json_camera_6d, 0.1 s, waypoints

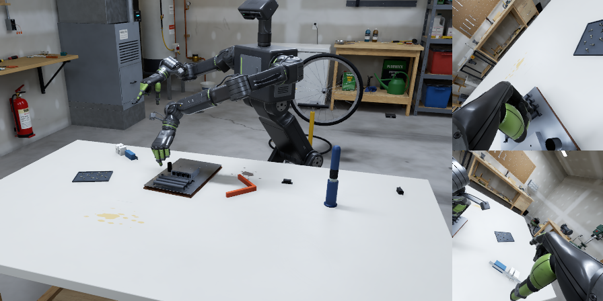R -368 -236 1880, -23 97 10, -62 -7 -78, 72, tips 15 -12 123, 15 106 123, 6 43 75, -10 40 66, -21 39 59. L -265 52 1629, 6 94 34, 45 -32 83, 0, tips 21 -44 81, 17 -48 124, 7 -43 74, -10 -41 66, -22 -39 59. Base. Camera 1476, 0 -93 -36
{"right": {"position": [-0.368, -0.236, 1.880], "rotation": [0.749, 0.238, -0.619, -0.622, -0.068, -0.780], "gripper": 0.072, "thumb": [0.015, -0.012, 0.123], "index": [0.015, 0.106, 0.123], "middle": [0.006, 0.043, 0.075], "ring": [-0.010, 0.040, 0.066], "little": [-0.021, 0.039, 0.059]}, "left": {"position": [-0.265, 0.052, 1.629], "rotation": [-0.890, -0.105, 0.443, 0.452, -0.324, 0.831], "gripper": 0.000, "thumb": [0.021, -0.044, 0.081], "index": [0.017, -0.048, 0.124], "middle": [0.007, -0.043, 0.074], "ring": [-0.010, -0.041, 0.066], "little": [-0.022, -0.039, 0.059]}, "base": [0.000, 0.000, 0.000]}

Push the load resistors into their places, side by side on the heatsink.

{"right": {"position": [-0.369, -0.236, 1.879], "rotation": [0.751, 0.238, -0.616, -0.620, -0.067, -0.782], "gripper": 0.072, "thumb": [0.015, -0.012, 0.123], "index": [0.015, 0.107, 0.123], "middle": [0.006, 0.043, 0.074], "ring": [-0.010, 0.040, 0.066], "little": [-0.021, 0.039, 0.059]}, "left": {"position": [-0.265, 0.052, 1.629], "rotation": [-0.915, -0.085, 0.394, 0.398, -0.334, 0.854], "gripper": 0.000, "thumb": [0.021, -0.044, 0.081], "index": [0.017, -0.047, 0.124], "middle": [0.007, -0.044, 0.074], "ring": [-0.010, -0.041, 0.066], "little": [-0.022, -0.039, 0.059]}, "base": [0.000, 0.000, 0.000]}
